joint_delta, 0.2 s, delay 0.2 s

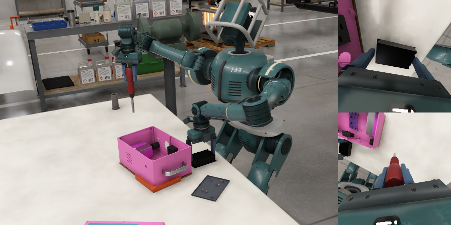R joints 127 57 -98 98 -67 108 13, 419 -299 327, 2 1 -100, 49 -87 0, 34. L joints 91 25 -106 121 -97 76 -4, 323 50 37, -1 0 -100, -98 19 0, 104. Torso joints 304. Base. Camera 1348 1114 833, -58 -72 -38, -76 64 -5

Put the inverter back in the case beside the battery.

R501499500499500501500466 L500500501498503501496482 B500500500
